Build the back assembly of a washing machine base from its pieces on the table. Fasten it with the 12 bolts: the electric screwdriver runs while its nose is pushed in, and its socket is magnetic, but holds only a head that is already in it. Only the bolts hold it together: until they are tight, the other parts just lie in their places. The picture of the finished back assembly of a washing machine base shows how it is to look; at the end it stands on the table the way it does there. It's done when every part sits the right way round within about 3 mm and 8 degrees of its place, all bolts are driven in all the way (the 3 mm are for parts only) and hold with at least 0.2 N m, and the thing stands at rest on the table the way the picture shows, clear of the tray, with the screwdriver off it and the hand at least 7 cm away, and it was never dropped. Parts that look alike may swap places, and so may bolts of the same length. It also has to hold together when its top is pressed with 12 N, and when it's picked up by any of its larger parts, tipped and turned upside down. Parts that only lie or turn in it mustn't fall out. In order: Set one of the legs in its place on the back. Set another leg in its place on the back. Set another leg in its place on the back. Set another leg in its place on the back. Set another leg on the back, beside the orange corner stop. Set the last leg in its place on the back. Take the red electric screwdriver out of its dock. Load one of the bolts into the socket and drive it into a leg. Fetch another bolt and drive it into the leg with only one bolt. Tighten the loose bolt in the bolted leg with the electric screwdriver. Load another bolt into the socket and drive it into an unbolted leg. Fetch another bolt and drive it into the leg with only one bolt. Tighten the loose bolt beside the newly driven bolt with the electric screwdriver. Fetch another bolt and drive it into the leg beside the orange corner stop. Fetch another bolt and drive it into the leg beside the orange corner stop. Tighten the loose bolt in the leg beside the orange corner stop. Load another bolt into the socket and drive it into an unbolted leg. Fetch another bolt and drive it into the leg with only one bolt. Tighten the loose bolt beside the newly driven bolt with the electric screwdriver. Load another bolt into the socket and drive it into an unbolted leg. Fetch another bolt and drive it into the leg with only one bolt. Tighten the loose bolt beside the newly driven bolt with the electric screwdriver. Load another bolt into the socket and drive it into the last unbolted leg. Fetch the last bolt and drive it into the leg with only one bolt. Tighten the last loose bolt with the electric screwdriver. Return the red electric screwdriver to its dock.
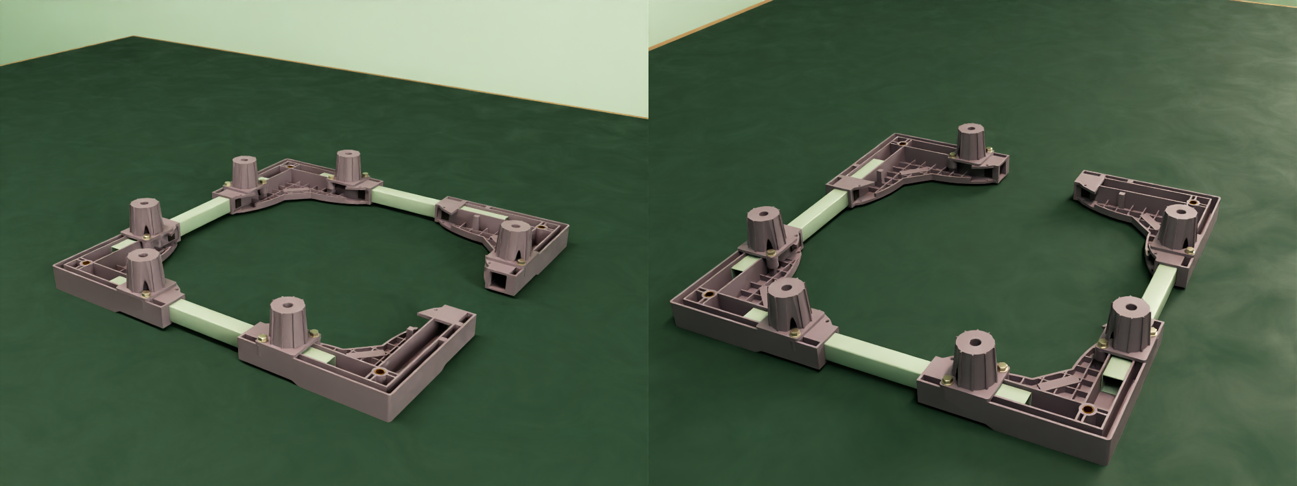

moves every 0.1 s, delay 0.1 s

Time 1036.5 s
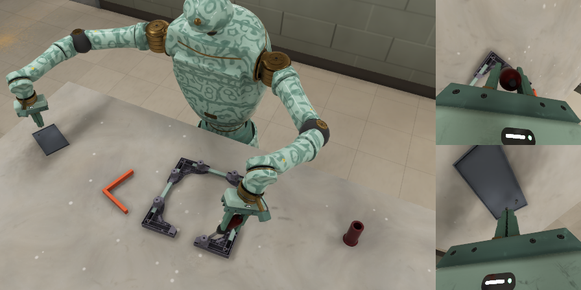C548 R323776525496600498409496460002e365717584 L507744392467591476408463488031e573715455

L464479505491500484500
L459483506490500481500
L459486506490500480500
L467493506491500483500
L477501506494500488500
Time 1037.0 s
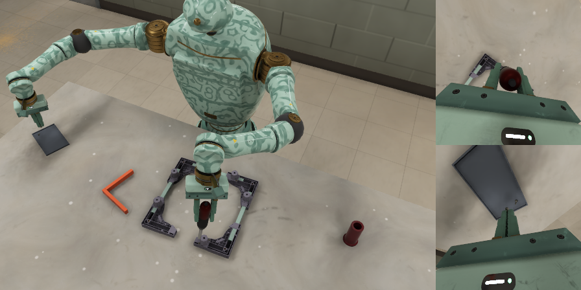C548 R323776525496600498409496460002e366717584 L488737394497592461401493491031e549706453

L488508504496500493500
L497513503
L501512502500500499500
L503508502
L502503502
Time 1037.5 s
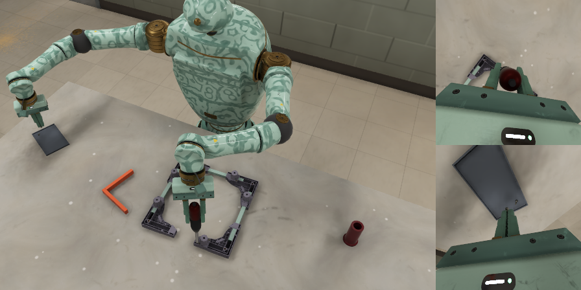C548 R323776525496600498409496460002e366717584 L485743395503591459400499491031e545708453

hold
hold
hold
L500498501
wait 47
L501499501
hold
L501501501
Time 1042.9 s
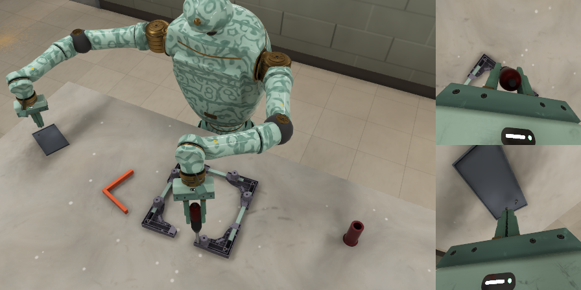C548 R323776525496600498409496460002e365717584 L486744396503591459400499491031e546708453

L502502501
L502502501
L502501501
L501501502
L501501502
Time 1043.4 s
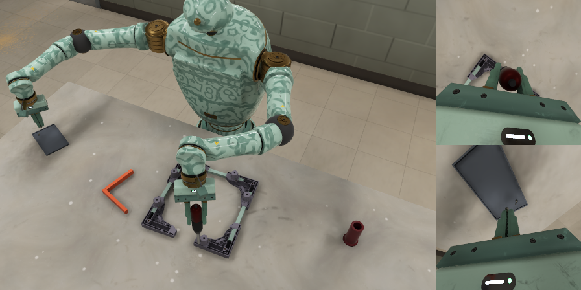C548 R323776525496600498409496460002e365717584 L486745396503591459400499491031e547709453

L501500501
L501500501
hold
L501499502
hold
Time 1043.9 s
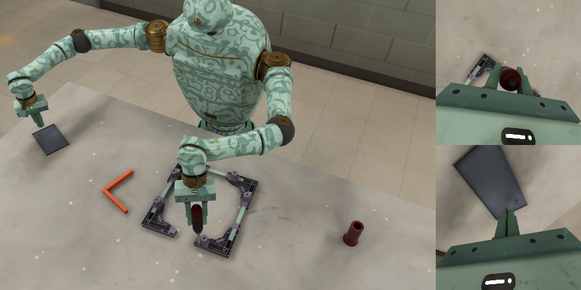C548 R323776525496600498409496460002e365717584 L487746396503591458400499492031e548709453

L500499501500500500500
L500500501
L500500500
L500501500
L500502500
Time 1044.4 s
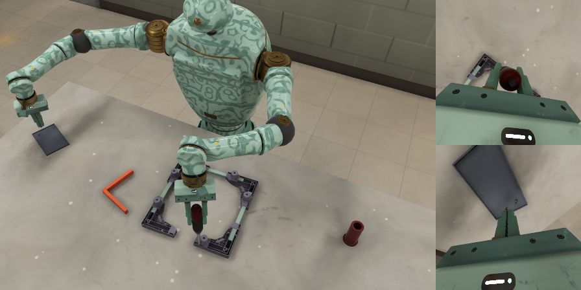C548 R323776525496600498409496460002e366717584 L487746396503591458400499491031e547709453

L501503500
L501504501
L501504500
L500503500
hold
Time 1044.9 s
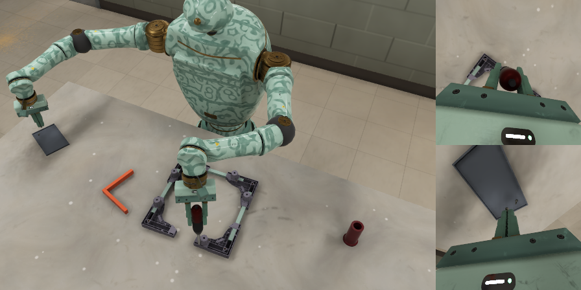C548 R323776525496600498409496460002e366717584 L487747396503591458400499491031e547710453

L500503500
hold
hold
L501503500
hold
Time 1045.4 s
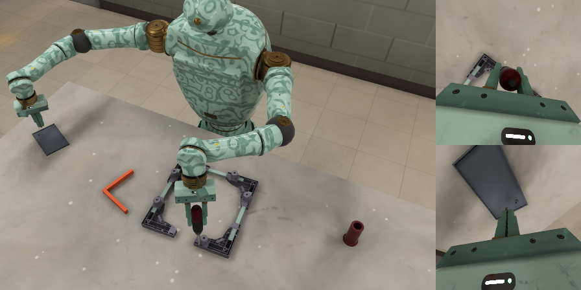C548 R323776525496600498409496460002e366717584 L487747396503591458400499491031e547710453

hold
hold
L500503499
hold
hold
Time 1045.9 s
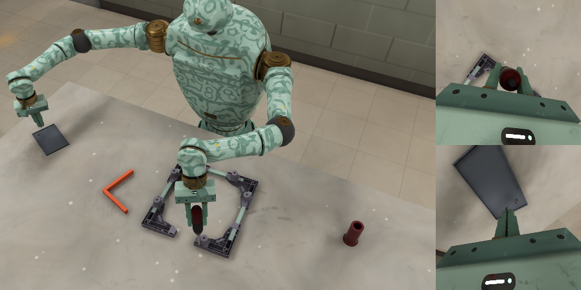C548 R323776525496600498409496460002e366717584 L487747396503591458400499491031e547710453

hold
hold
L500503500
hold
hold
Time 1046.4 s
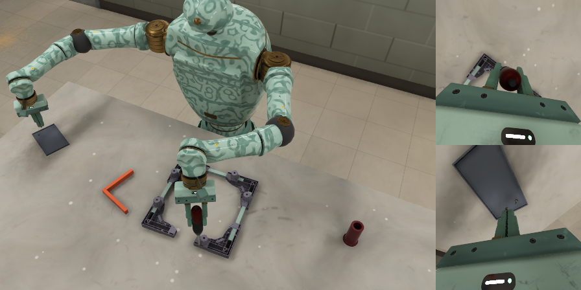C548 R323776525496600498409496460002e366717584 L487747396503591458400500491031e547710453

hold
hold
hold
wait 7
L500500500
L500498500
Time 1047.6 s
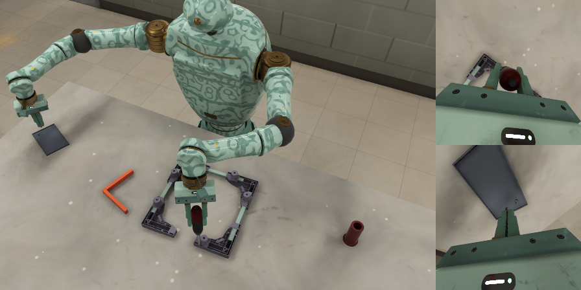C548 R323776525496600498409496460002e365717584 L487747396503591458400500491031e547710453

L500497500
hold
hold
hold
hold
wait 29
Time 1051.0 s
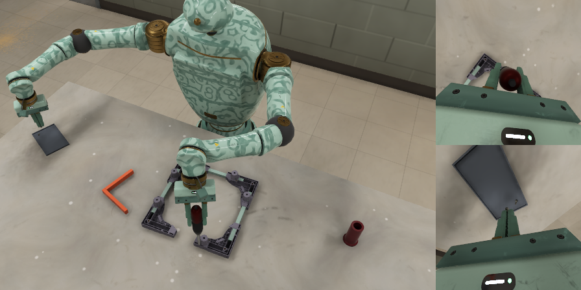C548 R323776525496600498409496460002e365717584 L486747396503591459400500491031e547710453

hold
hold
hold
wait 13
R501499500
R506498499499499499500 L498499502499500499500
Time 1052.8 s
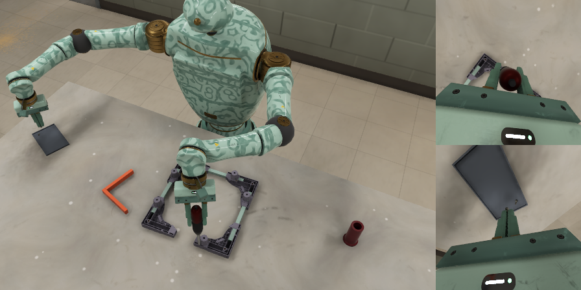C548 R323776525496600498409496460002e365717584 L486747396503591459400500491031e547710453

R513497496498498498500 L496499503498500497500
R524496492497496495500 L492499505496500494500
R534496487496494493500 L488500507495500491500
R544496482495492491500 L485501508494501489500
R552497480494491490500 L484502509494501488500
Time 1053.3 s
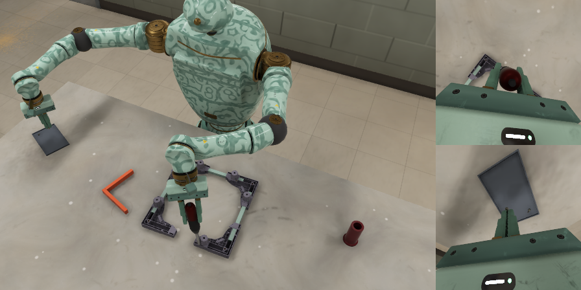C548 R337775520505600492412501452002e366717587 L482747398516586452401513491031e539709454

R556496479493490489500 L484503510493500487500
R556494479492490488500 L483504509493500487500
R555494479492490488500 L484505508494500487500
R556494479492490489500 L486504507495500489500
R555495479491491490500 L489502506495500491500
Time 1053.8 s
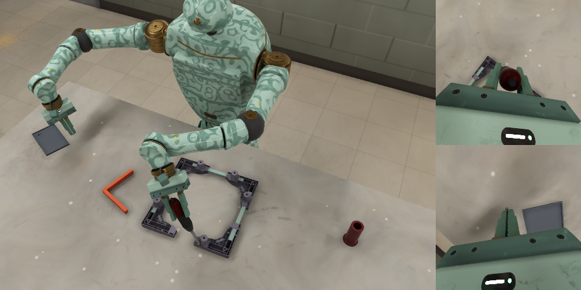C548 R366772509526595482423509437002e366719587 L473749402535574442407535488031e522710459

R554494478491491490500 L492497504497501494500
R554495479490491489500 L494489504
R555496481490491490500 L494482505501503499500
R556495482490492490500 L490479511506507501500
R557493480489492490500e501508488 L485479517511513503500
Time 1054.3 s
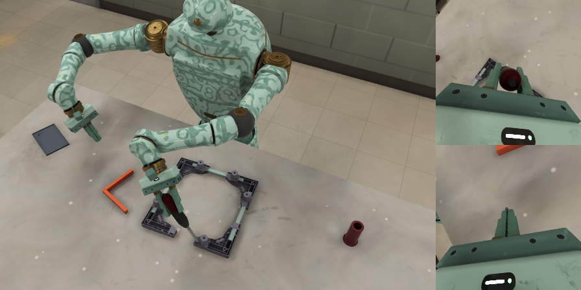C548 R394770498545585473436510424002e366724583 L469744405536572441409540493031e518707461

R556493479488492490500 L479481524516520506500
R554492479488492491500 L475485531519526508500
R553491479488492491500 L473487538520530509500
R552490480488493491500 L474488543519533511500
R549493481489494492500 L475487547517535513500
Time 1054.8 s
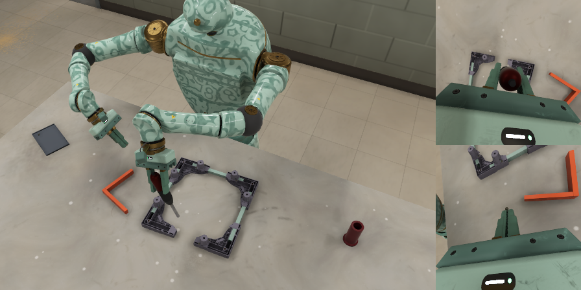C548 R421766487562570465448502414002e368730574 L457737422500591459414521546031e525705458

R543495483490495493500 L478485549515535515500
R531496488493497495500 L481483550512535516500
R519497493495498497500 L484483551510536517500
R509498497 L489482553506536519500
R504499499 L494482554504535521500
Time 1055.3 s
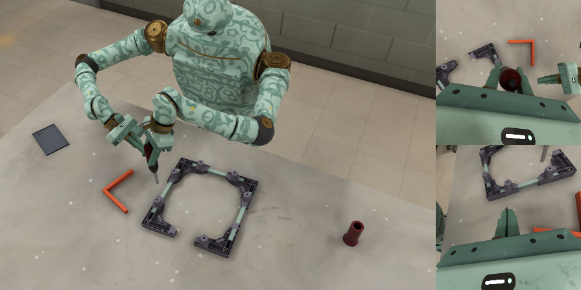C548 R435765482569561461453496412002e370735568 L447729447457590492459489590031e534714455

L500482553501534522500
L504483552499532522500
L506488545497526520500
L506495537497520516500
L503503525498513510500e502528508
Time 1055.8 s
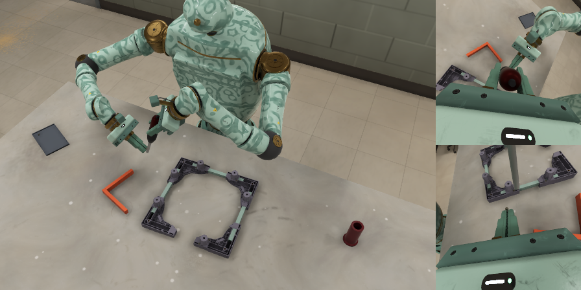C548 R436765482569561461453496412002e371735568 L448723470431570518513487598031e541731456

L499508516500507506500
L497509509500503503500
L498507505
L499503502
hold
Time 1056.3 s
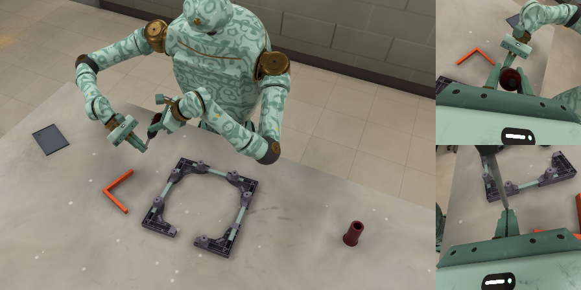C548 R436765482569561461453496412002e371735568 L447727475428566522520489597031e541739458

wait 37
L502500501
L503502501
L503502500
L503501500
R500498501 L502501501
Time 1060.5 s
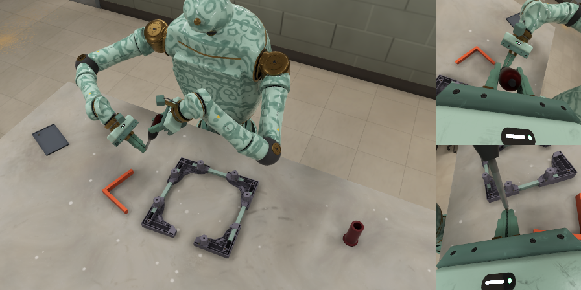C548 R436765482569561461453496412002e371735568 L448728475428566522520488597031e542740458

L501501502
L500501501
hold
L501500501
R501499500
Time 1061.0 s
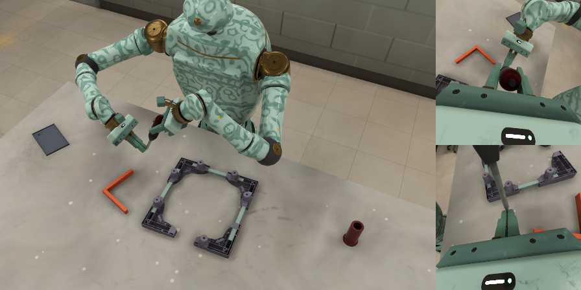C548 R435765482569561461453496412002e371735568 L448729475428566522520488597031e542740459

L500499502
hold
L499500501
hold
hold
